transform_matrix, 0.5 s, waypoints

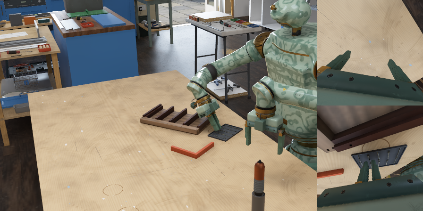R 448 -82 793, -28 42 -87, -83 -55 0, 10. L 472 330 902, 0 0 -100, -50 86 0, 110. Base. Camera 1199 1435 1598, -28 -88 -38, -94 32 -6
right matrix: 0.482 -0.832 -0.275 0.448 -0.718 -0.555 0.420 -0.082 -0.502 -0.004 -0.865 0.793; gripper: 0.010
left matrix: -0.864 -0.504 -0.001 0.472 -0.504 0.864 0.003 0.330 0.000 0.003 -1.000 0.902; gripper: 0.110
base: 0.000 0.000 0.000

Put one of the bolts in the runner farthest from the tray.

right matrix: 0.471 -0.840 -0.269 0.448 -0.728 -0.543 0.419 -0.083 -0.498 -0.002 -0.867 0.776
left matrix: -0.864 -0.504 -0.001 0.472 -0.504 0.864 0.002 0.330 0.000 0.002 -1.000 0.902
